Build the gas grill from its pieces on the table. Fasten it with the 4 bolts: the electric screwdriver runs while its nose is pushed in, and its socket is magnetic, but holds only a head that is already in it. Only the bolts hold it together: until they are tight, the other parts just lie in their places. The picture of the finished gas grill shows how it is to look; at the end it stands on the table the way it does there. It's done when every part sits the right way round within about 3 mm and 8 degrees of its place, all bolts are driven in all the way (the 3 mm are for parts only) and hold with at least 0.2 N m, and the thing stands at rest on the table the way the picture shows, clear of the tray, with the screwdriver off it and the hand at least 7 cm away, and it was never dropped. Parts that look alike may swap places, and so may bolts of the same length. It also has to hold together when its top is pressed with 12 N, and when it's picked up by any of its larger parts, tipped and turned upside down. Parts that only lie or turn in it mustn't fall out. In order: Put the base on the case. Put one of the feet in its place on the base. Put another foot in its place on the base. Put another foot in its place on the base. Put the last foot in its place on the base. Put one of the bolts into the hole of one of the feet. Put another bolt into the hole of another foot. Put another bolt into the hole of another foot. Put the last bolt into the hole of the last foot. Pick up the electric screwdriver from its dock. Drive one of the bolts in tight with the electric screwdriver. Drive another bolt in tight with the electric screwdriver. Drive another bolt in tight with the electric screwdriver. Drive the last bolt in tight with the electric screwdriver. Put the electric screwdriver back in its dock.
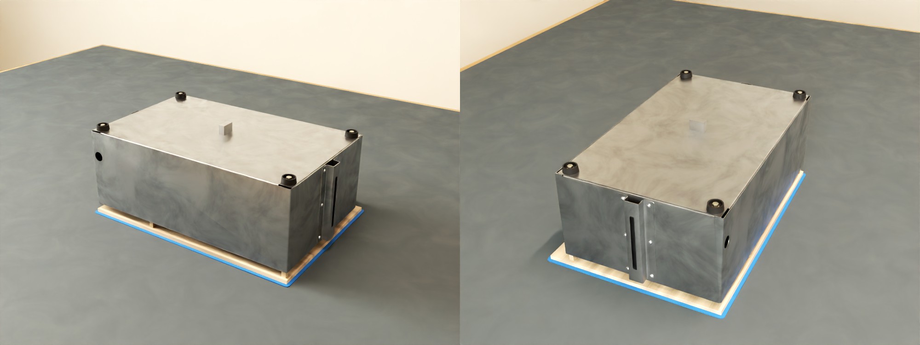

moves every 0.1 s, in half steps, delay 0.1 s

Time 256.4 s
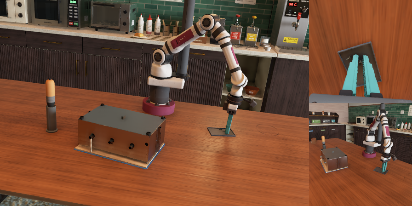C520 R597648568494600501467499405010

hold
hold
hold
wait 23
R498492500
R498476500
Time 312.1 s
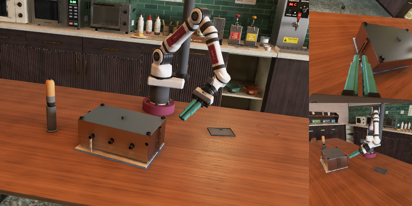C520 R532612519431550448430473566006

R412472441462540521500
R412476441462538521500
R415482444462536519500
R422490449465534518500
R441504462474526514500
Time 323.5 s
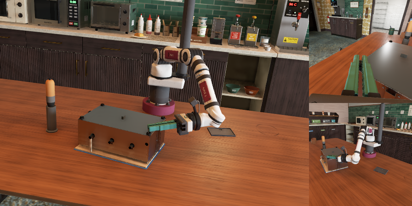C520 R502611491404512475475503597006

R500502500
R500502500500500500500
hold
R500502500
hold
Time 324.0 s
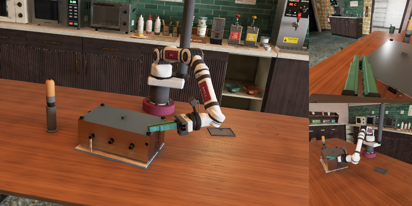C520 R502611491404513475475505597006

R500502500
R500504500
hold
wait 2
R500502500
hold
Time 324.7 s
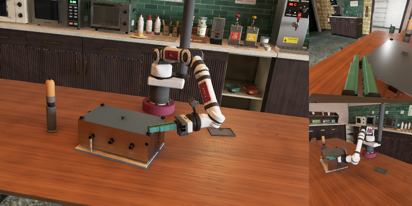C520 R502612491404513475475505597006

R500502500
R500502500
R500502500
hold
R500502500
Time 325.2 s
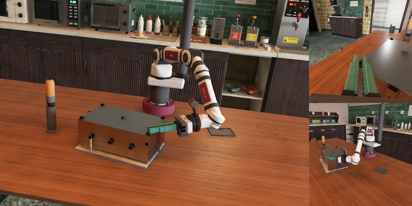C520 R502613491404513475475505597006

hold
hold
hold
hold
hold
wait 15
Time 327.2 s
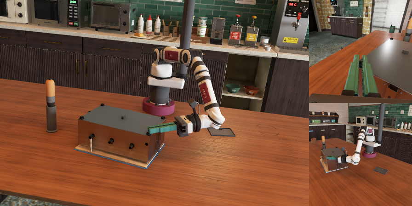C520 R502613491404513475475505597006

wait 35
R500502500500500500516
hold
hold
hold
hold
hold
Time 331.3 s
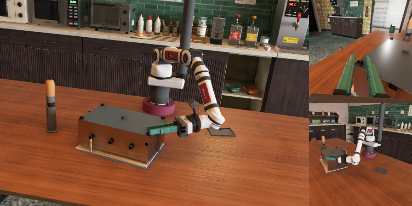C520 R502613491404513475475505597022

hold
hold
hold
hold
hold
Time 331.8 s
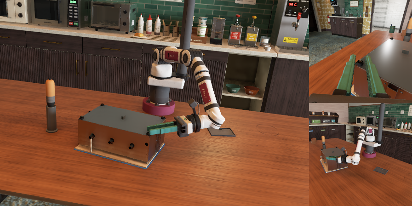C520 R502613491404513475475505597022

hold
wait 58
R500498500
R500482500
R505466503497500497500
R527474515482504483500
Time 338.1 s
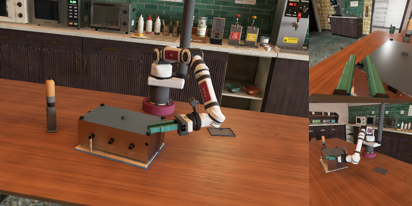C520 R502610491404513474475505597022

R551490527463508466503
R565502537455512458500
R569506544454516455494
R569510546454522455500
R569510546454526455500
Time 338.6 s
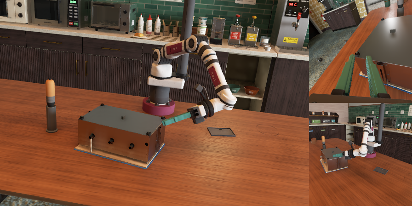C520 R517609501410534474491544589024

R567512546455528456500
R566514548457532456500
R566516550459536459500
R564518549459538459500
R561520551461540459503
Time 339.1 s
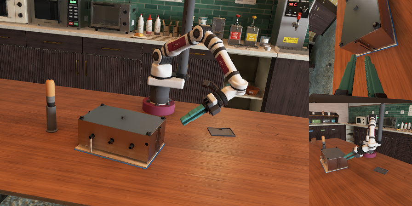C520 R534613514421557479536571560019

R560520550465542460497
R558518548466546463500
R558518548468548463500
R556518549470550464500
R553518551471552466500
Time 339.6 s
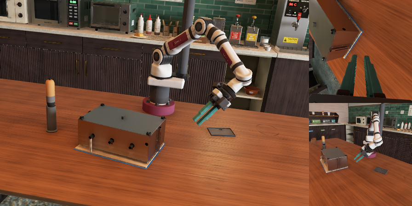C520 R550619528437576485575565514016

R551518552473556466500
R551518552475558467500
R551516552479558470500
R551516552480558472500
R549516552482560473500
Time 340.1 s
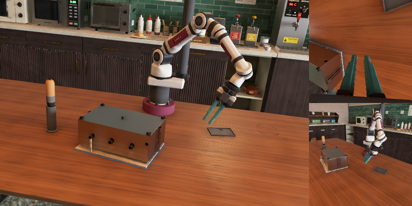C520 R565624542454589493582540459016

R545516549484562473500
R543516550486562476500
R541516552487564476500
R539518549489564477500
R540520547491564479500
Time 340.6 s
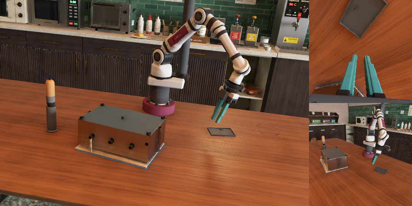C520 R577628555472596500552515416016

R539522549492566482500
R539522549495566480500
R538522547497566481500
R536522546498566483500
R534524546500564485500
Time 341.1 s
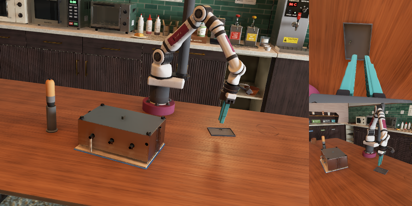C520 R588634567490599505496504400016

R530526543501560486500
R520532528502540490500
R510536511501516496500
R503524503500504498500
R500508500
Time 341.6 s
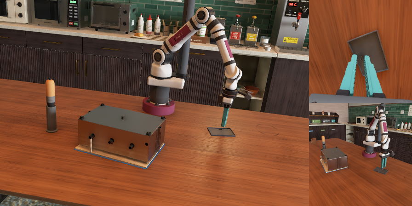C520 R594642573499600507462506408016

hold
R500500500
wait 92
R500500500500500500497
R500508498499502498500
R501516496497506497495
R501520496497508497500
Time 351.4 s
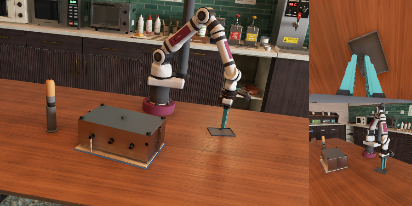C520 R594643573501600507461506408013

R500520498499506496500
R498516500
R498510500
hold
hold
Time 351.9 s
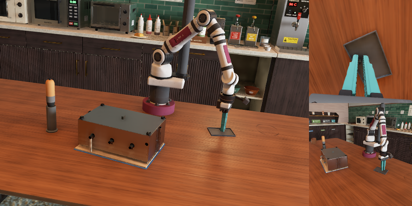C520 R594647573503600505458506410011

hold
hold
hold
hold
R500500500500500500489
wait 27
R500498500
R500482500
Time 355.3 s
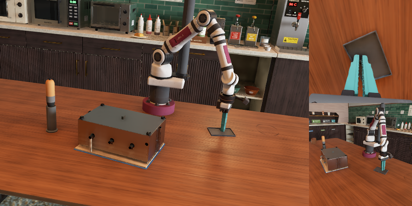C520 R594647572504600505458506410006

R496466501500496502500
R469464500502476509500
R438474499506456518500
R420480496509444523500
R415482495512438526500
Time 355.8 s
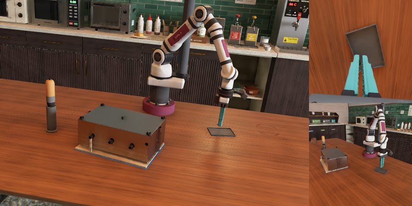C520 R587640573497600507473506404006

R413482494514438526500
R411480494516438525500
R411478494520440526500
R411478494523440524500
R411480494527442523500
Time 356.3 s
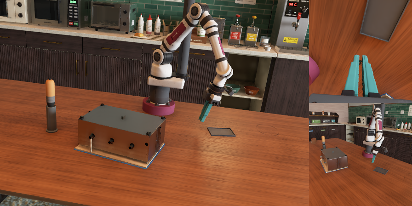C520 R563635572472595511526519405006

R411480494529442524500
R411478494531444524500
R410476496535446523500
R411478494538446522500
R411478492540448522500
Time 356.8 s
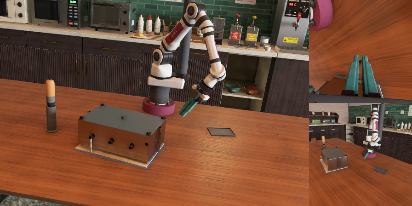C520 R539629571448584515562549439006

R411478494542450521500
R411478494543450519500
R413476492545452520500
R414476491548454521500
R415478493551456519500
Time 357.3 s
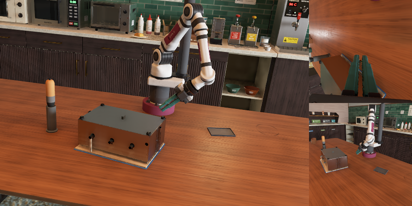C520 R515622569429568516568573494006

R417478493551458519500
R415476493551458519500
R413476492553460518500
R413476492555462518500
R416476491555464518500
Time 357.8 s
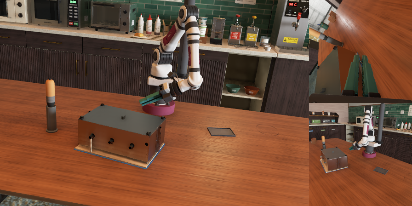C520 R491616567414549514548570552006

R416474491557466519500
R416472491560468517500
R416472491560470517500
R415474493560470517500
R418478492555472518500
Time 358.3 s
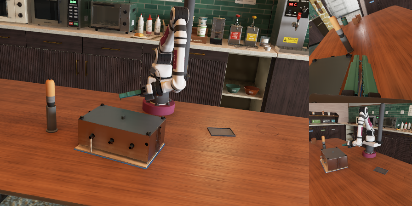C520 R468608564405530508519535592006

R426484492551476517500
R454504495534486511500
R482524498516494504500
R496522499
hold
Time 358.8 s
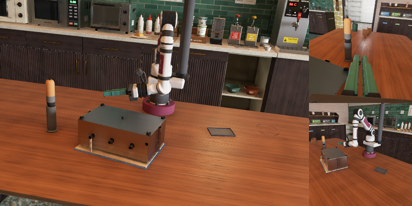C520 R453607561402518502502501600006

R500502500
hold
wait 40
R500500498
R499504487
R499506473
